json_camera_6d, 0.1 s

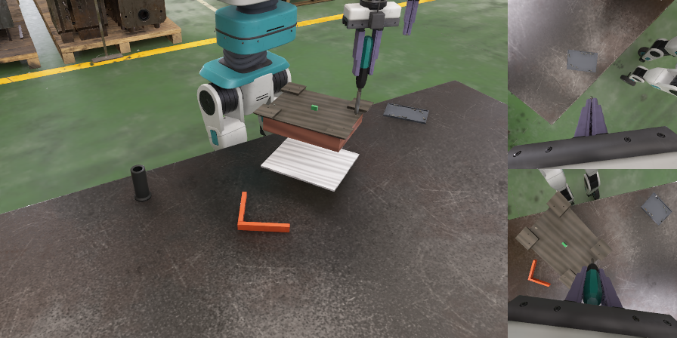R 286 -261 1168, 0 81 59, 99 -9 11, 27. L 540 -488 1573, 1 80 60, -99 -9 13, 2. Base. Camera 802, 0 -81 -59
{"right": {"position": [0.286, -0.261, 1.168], "rotation": [-0.144, -0.585, 0.798, 0.990, -0.087, 0.115], "gripper": 0.027}, "left": {"position": [0.540, -0.488, 1.573], "rotation": [-0.157, 0.595, -0.788, -0.988, -0.090, 0.128], "gripper": 0.002}, "base": [0.000, 0.000, 0.000]}

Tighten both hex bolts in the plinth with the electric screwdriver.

{"right": {"position": [0.287, -0.258, 1.169], "rotation": [-0.371, -0.549, 0.749, 0.929, -0.221, 0.298], "gripper": 0.017}, "left": {"position": [0.540, -0.488, 1.573], "rotation": [-0.156, 0.596, -0.788, -0.988, -0.090, 0.128], "gripper": 0.000}, "base": [0.000, 0.000, 0.000]}
